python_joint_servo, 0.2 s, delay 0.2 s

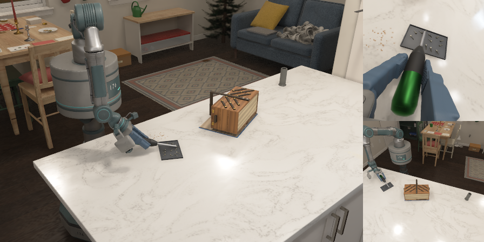R joints 52 67 105 89 43 11, 473 -288 805, 59 36 -73, 52 -86 0, 36. Torso joints 305. Base. Camera 1124 -1556 1674, -31 83 -47, 94 35 -1
arm.servo_j([0.903, 1.171, 1.840, 1.561, 0.749, 0.189])
arm.gripper.move(0.036)
torso.move(0.305)
base.move(0.000, 0.000, 0.000)

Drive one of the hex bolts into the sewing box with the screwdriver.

arm.servo_j([0.917, 1.136, 1.871, 1.553, 0.732, 0.192])
arm.gripper.move(0.000)
